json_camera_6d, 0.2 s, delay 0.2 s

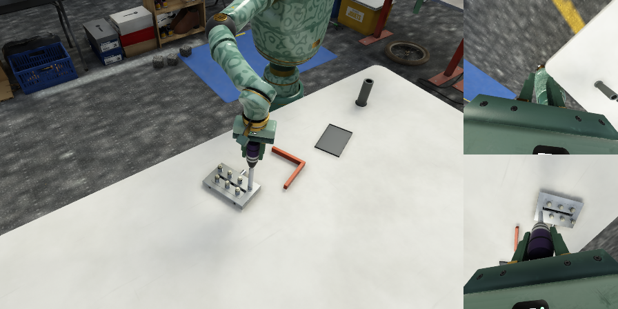R 61 -2 977, -1 67 74, -98 -15 13, 37. L 784 -617 1437, 0 67 74, -41 68 -61, 24. Base. Camera 911, 0 -67 -74
{"right": {"position": [0.061, -0.002, 0.977], "rotation": [-0.199, 0.726, -0.659, -0.980, -0.152, 0.128], "gripper": 0.037}, "left": {"position": [0.784, -0.617, 1.437], "rotation": [0.912, 0.306, -0.274, -0.411, 0.677, -0.611], "gripper": 0.024}, "base": [0.000, 0.000, 0.000]}

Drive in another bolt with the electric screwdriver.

{"right": {"position": [0.029, -0.004, 0.953], "rotation": [-0.200, 0.724, -0.660, -0.980, -0.154, 0.128], "gripper": 0.027}, "left": {"position": [0.784, -0.618, 1.438], "rotation": [0.912, 0.306, -0.274, -0.411, 0.677, -0.611], "gripper": 0.024}, "base": [0.000, 0.000, 0.000]}
